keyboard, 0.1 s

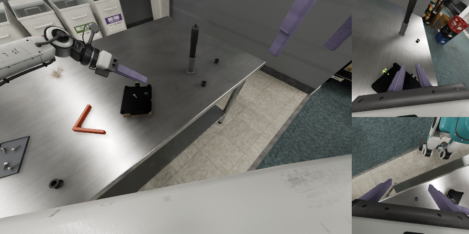R 283 148 288, 0 100 0, -99 0 -16, 128. L -144 360 432, 71 67 21, 64 -48 -60, 37. Camera 481, 0 83 56, 100 0 0

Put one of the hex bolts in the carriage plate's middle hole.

L> a5 f3 w1 k5 q5 j3 x3
